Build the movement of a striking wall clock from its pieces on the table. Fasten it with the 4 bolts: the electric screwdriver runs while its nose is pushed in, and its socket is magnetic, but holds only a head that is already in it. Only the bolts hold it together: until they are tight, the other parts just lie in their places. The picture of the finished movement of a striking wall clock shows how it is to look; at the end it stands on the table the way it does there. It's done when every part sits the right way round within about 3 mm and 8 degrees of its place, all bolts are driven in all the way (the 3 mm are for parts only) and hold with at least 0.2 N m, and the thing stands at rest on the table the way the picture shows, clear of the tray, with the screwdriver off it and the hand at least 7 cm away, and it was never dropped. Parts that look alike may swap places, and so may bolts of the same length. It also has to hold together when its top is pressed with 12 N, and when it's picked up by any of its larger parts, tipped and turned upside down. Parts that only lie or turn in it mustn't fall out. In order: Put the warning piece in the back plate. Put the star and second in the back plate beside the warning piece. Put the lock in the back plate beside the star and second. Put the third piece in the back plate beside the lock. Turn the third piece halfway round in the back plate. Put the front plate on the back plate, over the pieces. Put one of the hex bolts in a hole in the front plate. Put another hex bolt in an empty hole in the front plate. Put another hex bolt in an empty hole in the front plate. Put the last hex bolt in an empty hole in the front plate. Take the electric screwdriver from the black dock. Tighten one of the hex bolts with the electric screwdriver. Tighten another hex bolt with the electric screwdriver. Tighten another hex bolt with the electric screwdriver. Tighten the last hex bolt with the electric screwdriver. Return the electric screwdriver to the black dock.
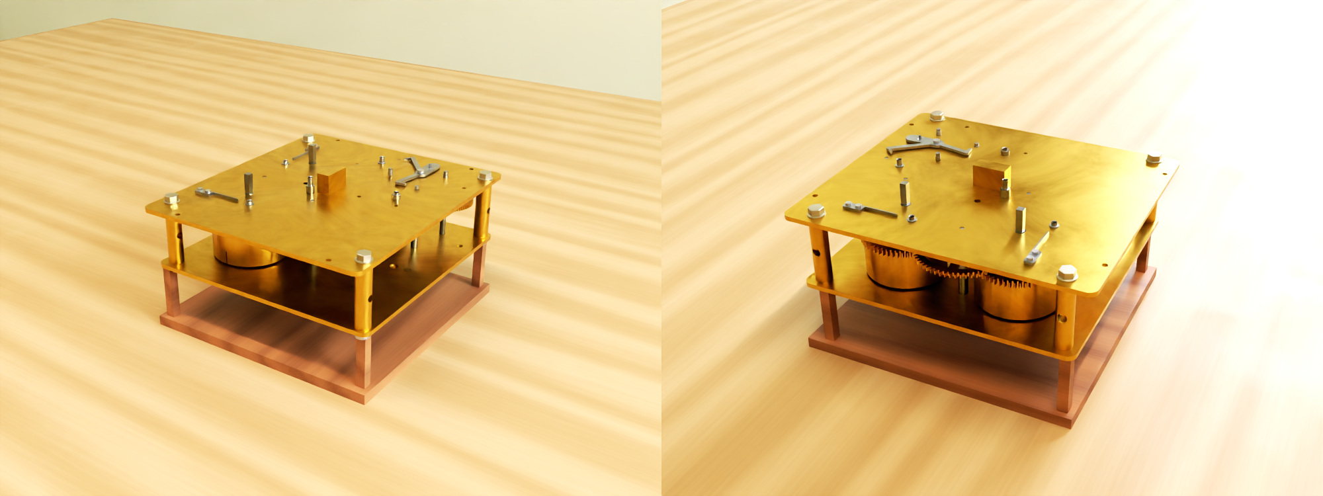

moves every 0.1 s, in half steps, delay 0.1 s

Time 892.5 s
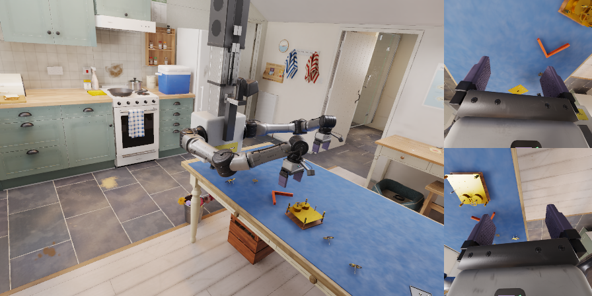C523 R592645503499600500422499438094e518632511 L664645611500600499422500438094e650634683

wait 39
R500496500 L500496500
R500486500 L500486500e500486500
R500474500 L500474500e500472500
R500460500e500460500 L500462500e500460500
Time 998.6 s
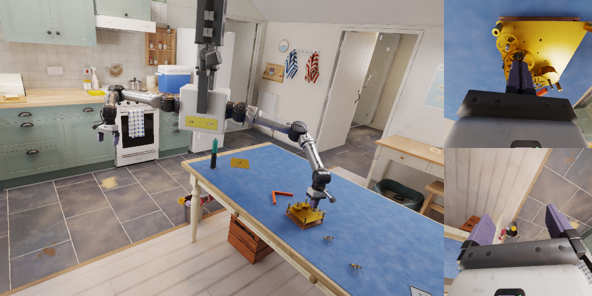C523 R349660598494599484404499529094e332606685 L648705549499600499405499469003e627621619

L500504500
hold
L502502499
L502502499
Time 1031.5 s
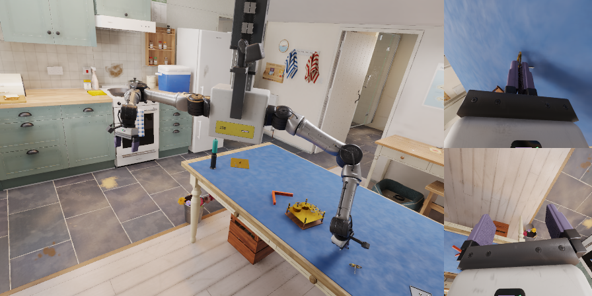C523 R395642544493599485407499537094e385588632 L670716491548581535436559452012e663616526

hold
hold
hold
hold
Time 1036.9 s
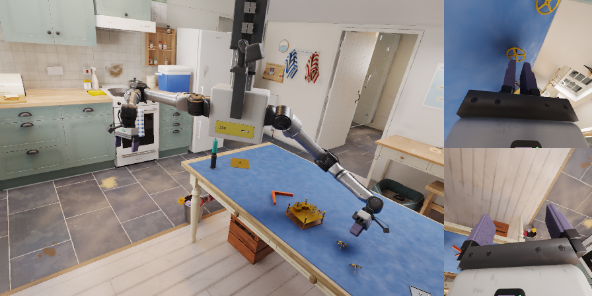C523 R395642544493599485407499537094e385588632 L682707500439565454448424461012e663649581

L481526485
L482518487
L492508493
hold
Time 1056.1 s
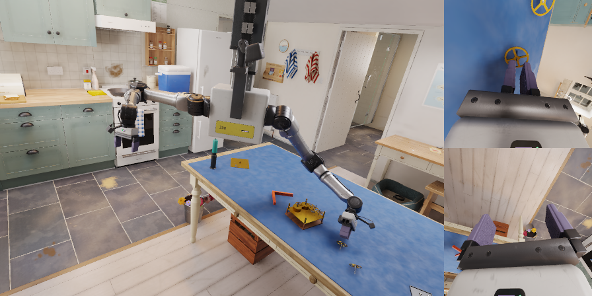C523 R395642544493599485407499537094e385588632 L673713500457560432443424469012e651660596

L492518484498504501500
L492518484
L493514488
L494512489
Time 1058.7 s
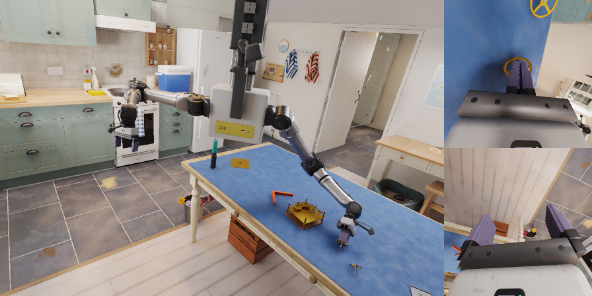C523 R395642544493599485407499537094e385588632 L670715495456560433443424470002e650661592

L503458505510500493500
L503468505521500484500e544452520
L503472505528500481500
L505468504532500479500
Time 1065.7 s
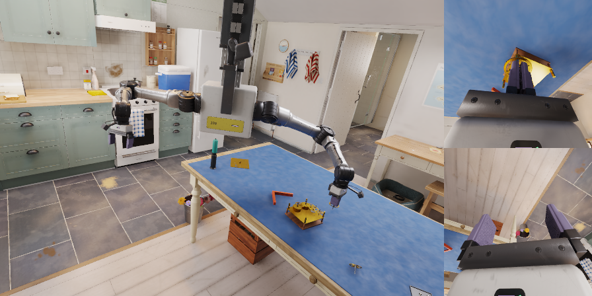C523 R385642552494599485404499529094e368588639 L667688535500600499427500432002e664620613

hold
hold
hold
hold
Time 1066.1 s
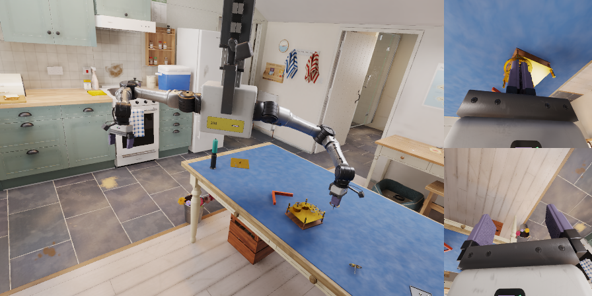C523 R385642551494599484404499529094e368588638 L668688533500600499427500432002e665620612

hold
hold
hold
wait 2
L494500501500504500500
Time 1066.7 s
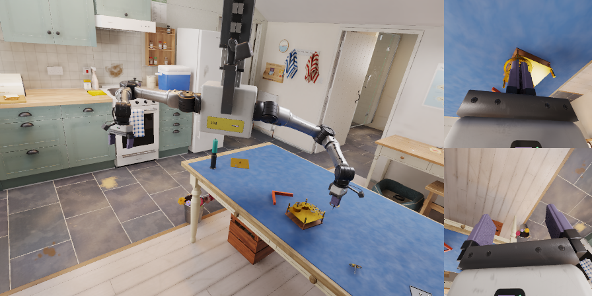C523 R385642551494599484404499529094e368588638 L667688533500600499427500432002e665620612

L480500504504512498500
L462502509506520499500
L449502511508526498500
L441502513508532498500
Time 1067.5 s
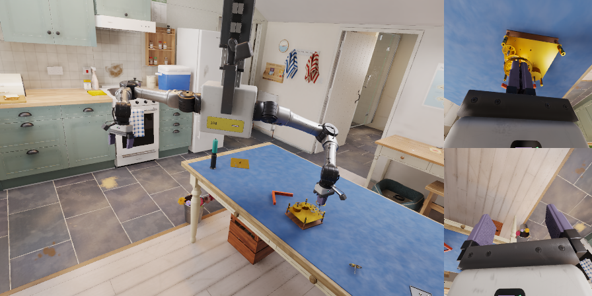C523 R385642551494599484404499529094e368588638 L650691537505600508409508460002e666617608

R501500502 L488544504
L498538501
L500532500
L502522499
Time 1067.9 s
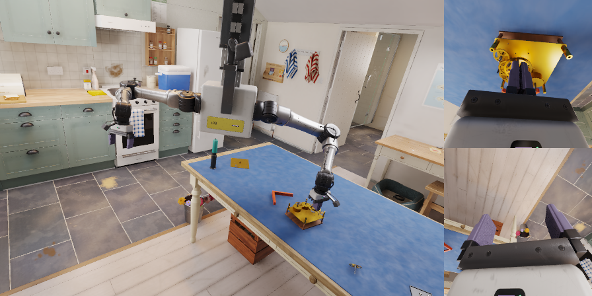C523 R385642552494599484404499529094e368588638 L647701537506599509406509466002e666616602

L502510499
hold
hold
hold
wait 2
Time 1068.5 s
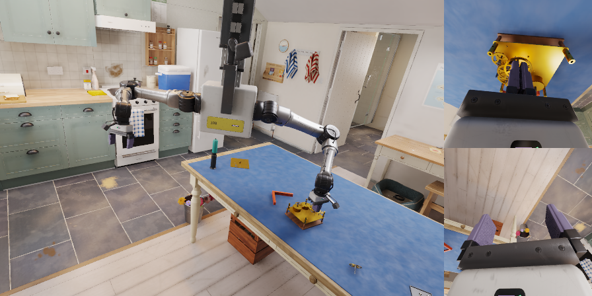C523 R385641552494599484404499529094e368588638 L647702537506599509407509466002e666617602

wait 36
L502504504
L505508504
L505508506
L503506505
L502506504
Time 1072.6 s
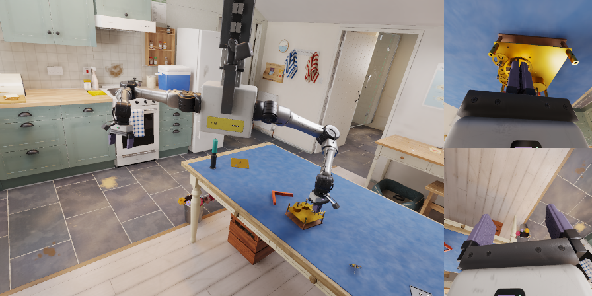C523 R385641552494599484404499529094e368588638 L648703538506599509406509466002e666618602

L500506504
L501504502
L500504500
L502504499
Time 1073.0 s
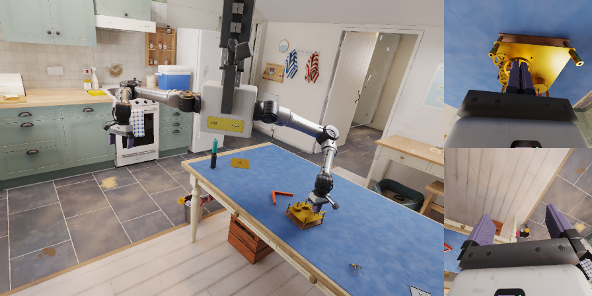C523 R385641552494599484404499529094e368588638 L648705539506599509407509466002e666618603

L502504499
L500504500
Le503496496
hold
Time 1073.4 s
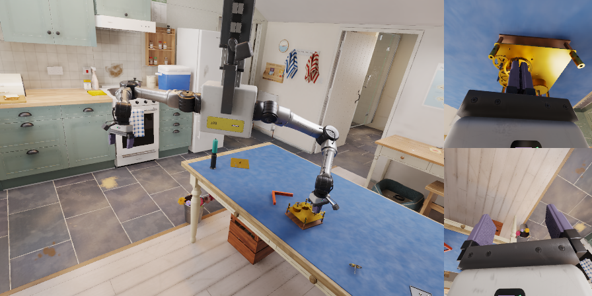C523 R385642551494599484404499529094e368588638 L648706539506599509407509466002e666618602

L500500500500502500500
hold
hold
hold
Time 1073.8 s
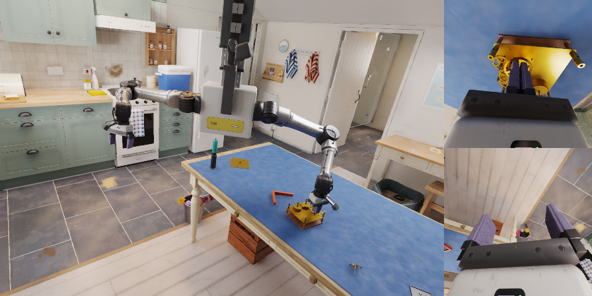C523 R385641552494599484404499529094e368589638 L648706539506599509406509466002e666618602

L500500500498500501500
L500500500497500504500
L500500500496500505500
L502500499
L502500499497500504500
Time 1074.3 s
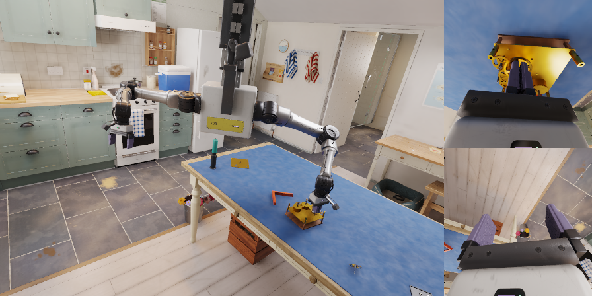C523 R385642552494599484404499529094e368589638 L648706539504600507406506466002e666618603

L503500501496498505500
L503500501496498505500
L500500500496500505500
L500500500
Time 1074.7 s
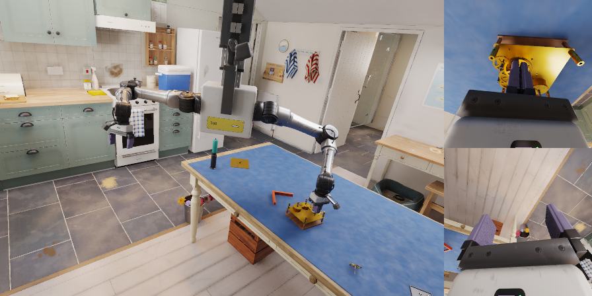C523 R385642552494599484404499529094e368589638 L649706539501600504406503465002e666618605

L500500500496500502500
hold
L502500499498500501500
hold
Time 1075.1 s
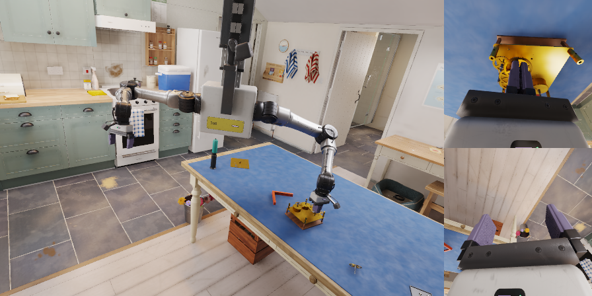C523 R385642552494599484404499529094e368589638 L649706539500600502406500465002e666619607

hold
hold
L500500500500500500514
L500500500500500500505
hold
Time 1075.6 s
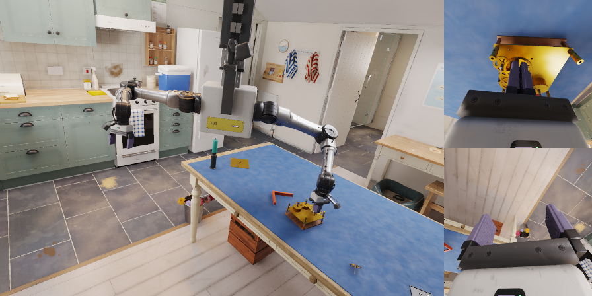C523 R385641552494599484404499529094e368589638 L649706539499600502406500465002e666619607

hold
L500500500
hold
hold
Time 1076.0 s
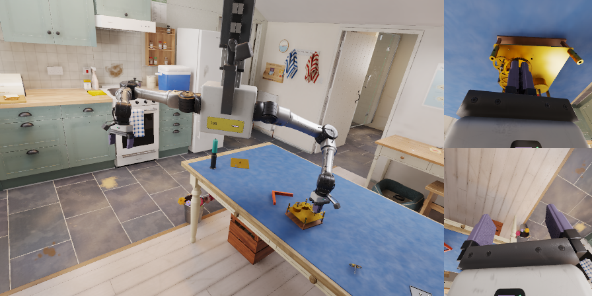C523 R385641552494599484404499529094e368589638 L649705539499600502406500465004e666619607

hold
hold
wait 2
L500498500
hold
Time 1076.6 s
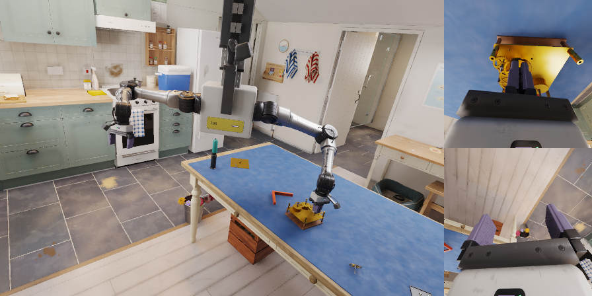C523 R385641552494599484404499529094e368589638 L649705539499600502406500465004e666619607

L500498500
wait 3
L500498500
L500498500500500500506
hold
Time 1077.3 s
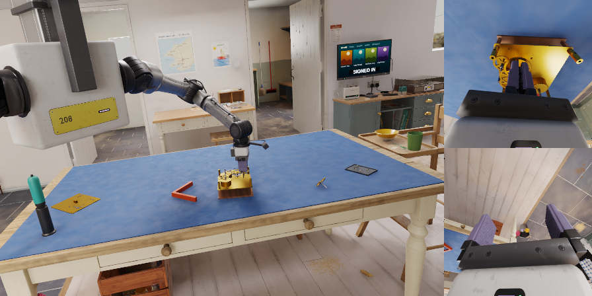C517 R375559336511599488429499429094e290507362 L511623563498600500486500401004e458536610

hold
hold
hold
hold
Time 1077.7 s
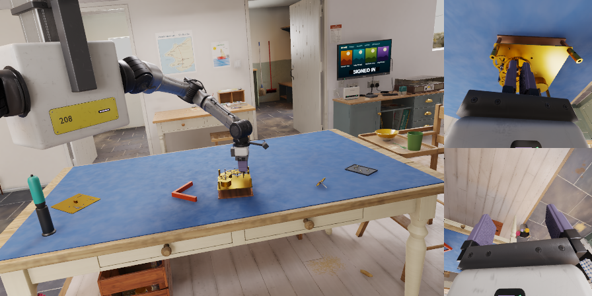C517 R375559336511599488429499429094e290507362 L511623563498600500486500401010e458536610

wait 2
L500496500
L500490500
L500482500
L500474500
L500460500
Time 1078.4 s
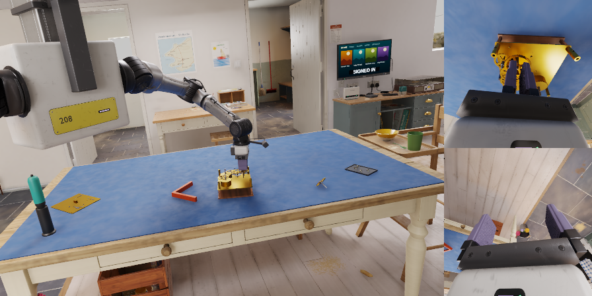C517 R375559336511599488429499429094e290507362 L511621563498600500486500401010e458536610

L499448502e466516508
L500442500e455534506
L499442497
L501450498e483510503
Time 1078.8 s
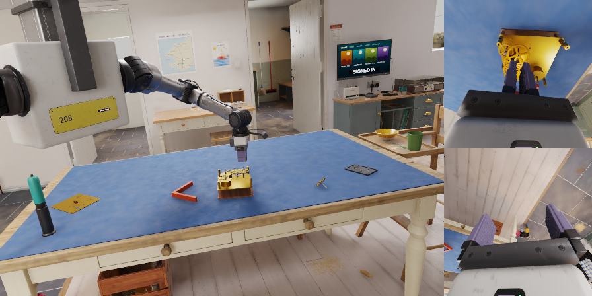C517 R375559336511599488429499429094e290506362 L511609563498600500486500401010e450539612

L502464501
L498480499e490512501
hold
L500500500
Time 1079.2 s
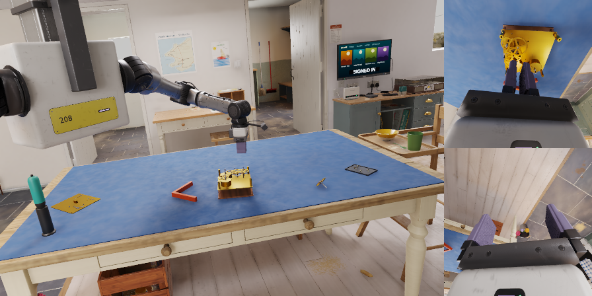C517 R375559336511599488429499429094e290506362 L511602563498600500486500401010e449540612

hold
hold
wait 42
R501500498 B503502504
B510509516
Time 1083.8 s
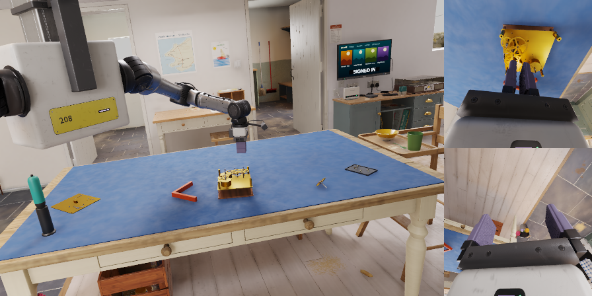C517 R375559336511599488429499429094e291506362 L511602563498600500486500401010e448541612

B519519534
L506496502 B528527551
B535531560
B537530561
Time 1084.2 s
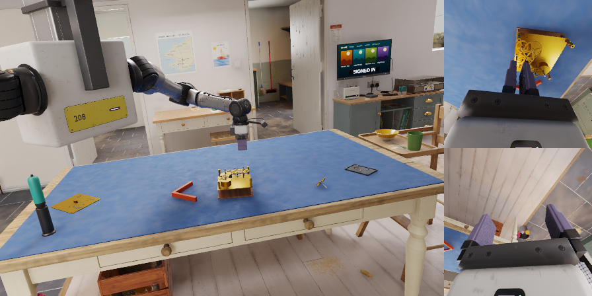C517 R398560338512599489436499423094e312506356 L513602576498600500495500400010e447541619

B534526555
B527519543
B517510525
hold
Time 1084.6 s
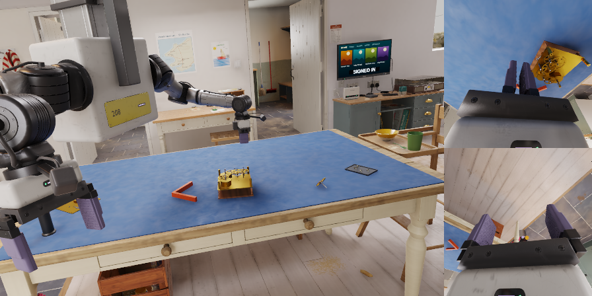C517 R441560345514599491450499414094e353506348 L516601598498600500511500401010e442541630

hold
hold
hold
hold
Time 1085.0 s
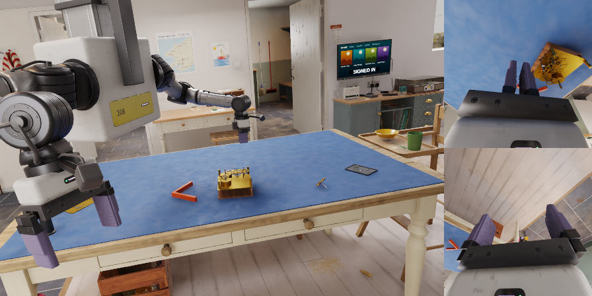C517 R444560345514599491451499413094e356506348 L515602599498600500513500401010e442541631

hold
hold
hold
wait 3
L506502494498498499505
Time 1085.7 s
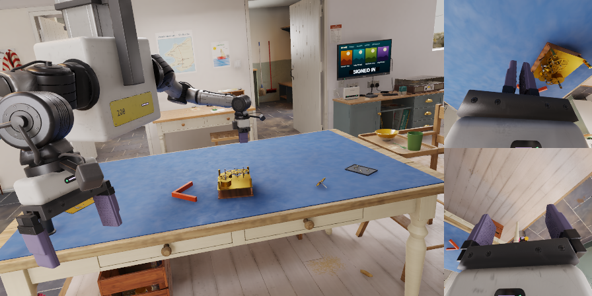C517 R445559345514599491451499413094e356506348 L515602599498600500513500401010e442541631

L516508487492496497500
L533514476487492494500
L551520464482488490500
L563526456476484489500
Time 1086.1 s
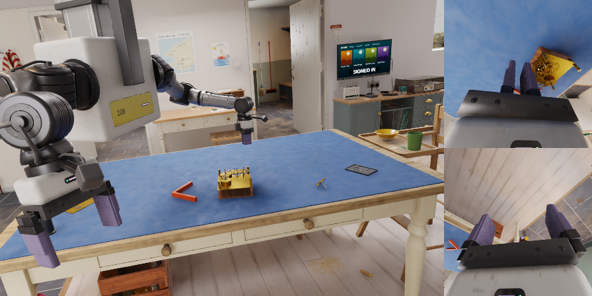C517 R444559345514599491451499413094e356506348 L520604596501600493517493402015e445542630

L571530452475482488497
L572530450473482487500
L573530448471482485500
L571528449473482487500
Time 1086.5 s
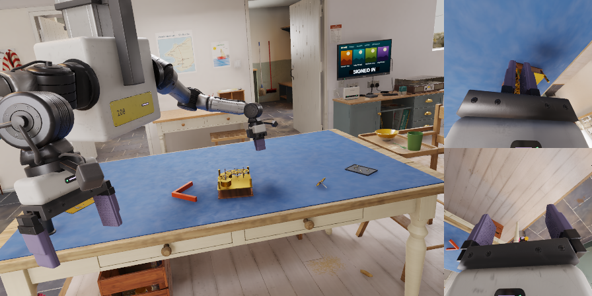C517 R445559345514599491451499413094e356506348 L536610586512596475528473408012e454549626

L571526449473482487500
L571524449471482485500
L572526450471482485500
L575526449473482487500
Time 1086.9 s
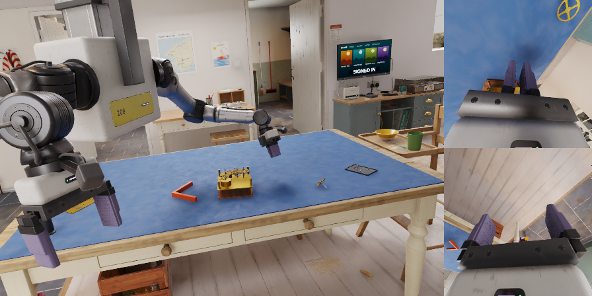C517 R445559345514599491451499413094e356506348 L551616575526587459536452420012e460562617

L575526449473482487500
L574526451473480487500
L572526450474480485500
L570526450474482485500
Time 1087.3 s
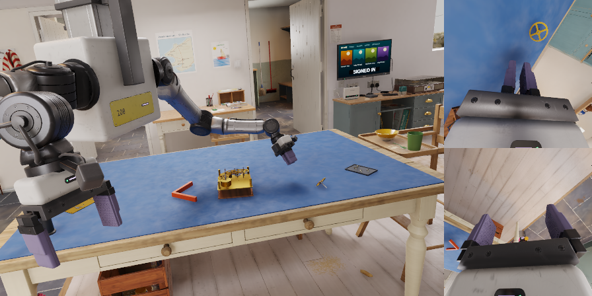C517 R445559345514599491451499413094e356506348 L567621565540575447540434437012e468575603

L565524454473482487500
L556524460478484490500
L544524467487490494500
L535524473495496497500
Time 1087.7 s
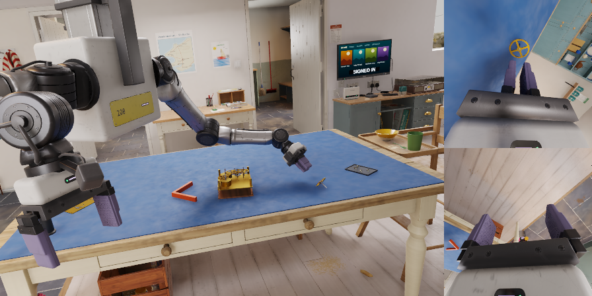C517 R445559345514599491451499413094e356506348 L581626556552561440540421454012e475582588

L525522478
L513516485
hold
hold
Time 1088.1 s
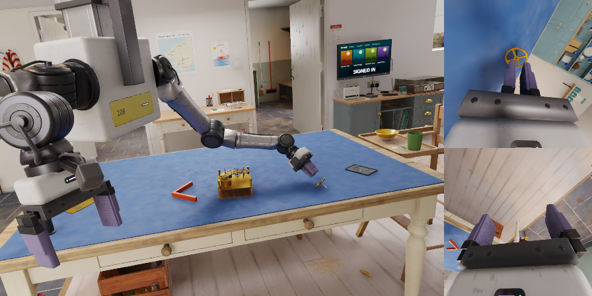C517 R445559345514599491451499413094e356506348 L585630552553560440540420455012e481584581

hold
hold
hold
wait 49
Le502494508
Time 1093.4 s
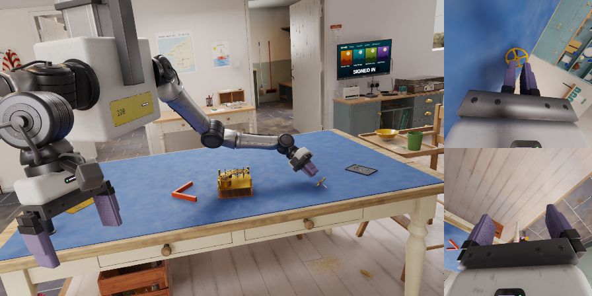C517 R445559345514599491451499413094e356506348 L585630552553560440540420455012e481584581

L503500499e507482526
Le510472538
Le512466539
Le514464536
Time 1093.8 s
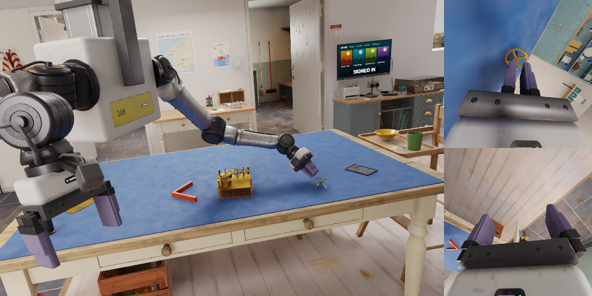C517 R445559345514599491451499413094e356507348 L585630552554560440540420455012e483578588

Le515464532
Le516466530
Le517466526
Le519466522
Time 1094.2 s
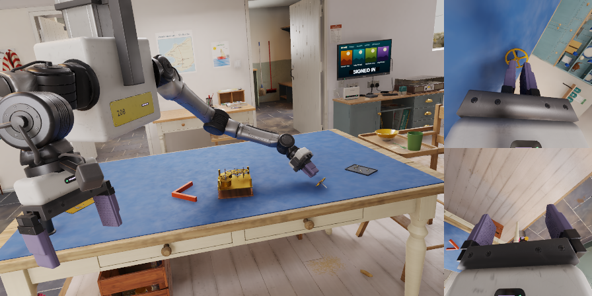C517 R444560345514599491451499413094e356507348 L585630552554560440540420455012e487571594

Le518466520
Le519468515
Le517470511
Le518472510
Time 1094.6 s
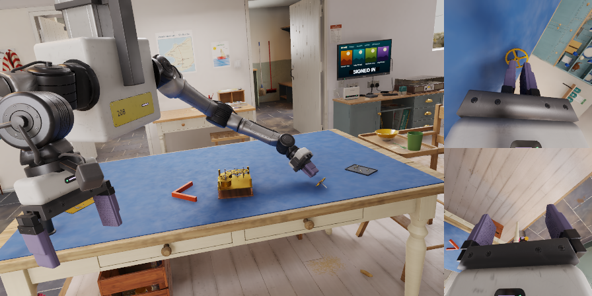C517 R445559345514599491451499413094e356507348 L585630552554560440540420455012e490566597

Le514478507
L499500502
hold
L498500499
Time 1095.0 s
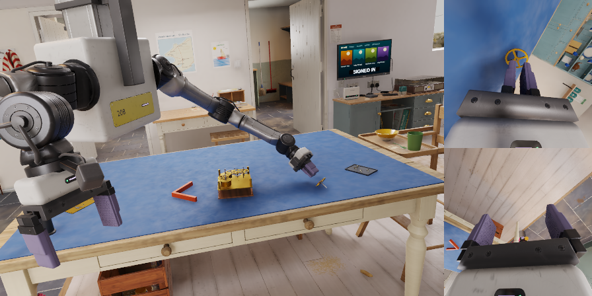C517 R445559345514599491451499413094e356507348 L585630552554560440540420455012e493562598

hold
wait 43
L501502498
L507510490
L511518481500498500500
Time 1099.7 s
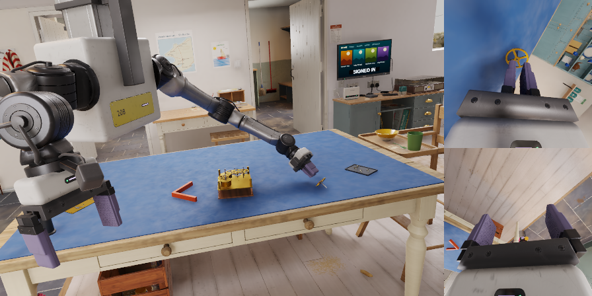C517 R445560345514599491451499413094e356507348 L586631551553560440540420455012e493562597

L513522477
L511520481
L507514486
L507510490
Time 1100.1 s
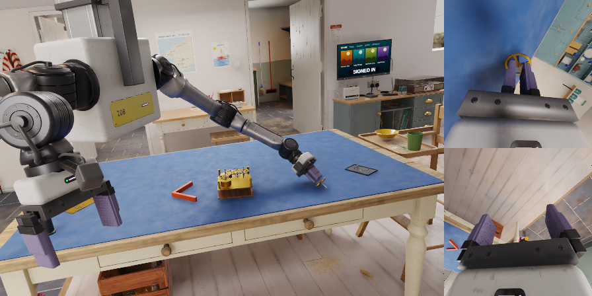C517 R445559345514599491451499413094e356507348 L588635547554560441540420456012e495565592

L507508490
L507506490
L506504492
L506502494
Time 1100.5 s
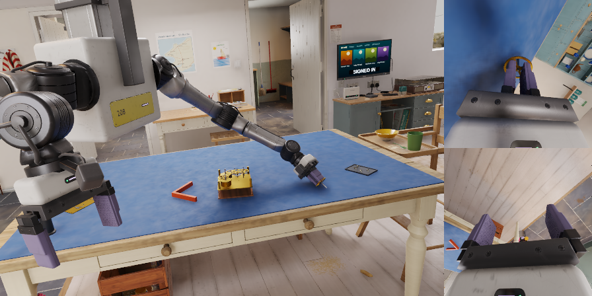C517 R445559345514599491451499413094e356507348 L589636545554560441540420456012e496567589

hold
hold
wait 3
L500502500500500500488
hold
